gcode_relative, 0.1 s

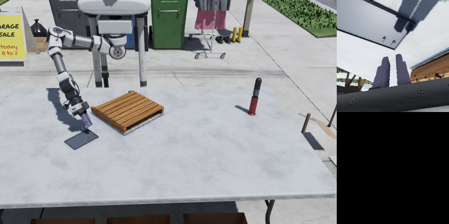R 741 -115 829, 35 45 -82, -93 22 -28, 13. Base. Camera 2018 202 1727, -84 6 -54, 6 100 2

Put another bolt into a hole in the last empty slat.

G91 G1 X7.3 Y-1.5 Z-6.9 A2.3 B3.0 C-7.0 S13.0
